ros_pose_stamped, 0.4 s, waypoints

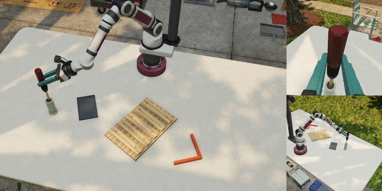R 436 -424 233, 28 -86 -43, -95 -31 0, 28. Camera 1216 227 1241, -62 -14 -77, -23 97 1
pose: {position: {x: 0.4364, y: -0.4241, z: 0.2327}, orientation: {x: 0.684, y: -0.495, z: 0.433, w: 0.314}}
gripper: {position: 0.0275}

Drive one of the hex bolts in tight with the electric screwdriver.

pose: {position: {x: 0.4262, y: -0.3901, z: 0.2590}, orientation: {x: 0.683, y: -0.496, z: 0.434, w: 0.316}}
gripper: {position: 0.0000}
